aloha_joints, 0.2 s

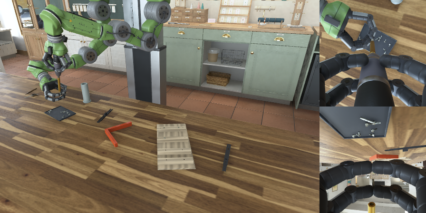R joints 26 -12 59 46 105 -126 -138, 517 -169 86, 23 85 -48, -97 26 0, 0, tips 18 -7 129, 18 6 129, -18 7 129, -18 -7 129. L joints -26 32 71 10 75 -142 12, 537 -117 256, -11 -29 -95, -25 93 -26, 12, tips 18 15 130, 18 -13 130, -18 -11 131, -18 11 130. Torso joints 656. Base. Camera 1277 778 589, -80 -39 -46, -43 90 -1
[-0.460, 0.550, 1.245, 0.175, 1.303, -2.476, 0.214, 0.09, 0.018, 0.015, 0.130, 0.018, -0.013, 0.130, -0.018, -0.011, 0.131, -0.018, 0.011, 0.130, 0.448, -0.208, 1.028, 0.803, 1.841, -2.192, -2.414, 0.00, 0.018, -0.007, 0.129, 0.018, 0.006, 0.129, -0.018, 0.007, 0.129, -0.018, -0.007, 0.129, 0.656, 0.000, 0.000, 0.000]

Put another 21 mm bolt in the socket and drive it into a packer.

[-0.458, 0.543, 1.242, 0.185, 1.303, -2.474, 0.211, 0.00, 0.018, 0.009, 0.126, 0.020, -0.004, 0.125, -0.016, -0.005, 0.128, -0.016, 0.004, 0.126, 0.448, -0.209, 1.032, 0.790, 1.835, -2.184, -2.427, 0.00, 0.018, -0.005, 0.128, 0.018, 0.004, 0.127, -0.018, 0.003, 0.127, -0.018, -0.003, 0.127, 0.659, 0.000, 0.000, 0.000]
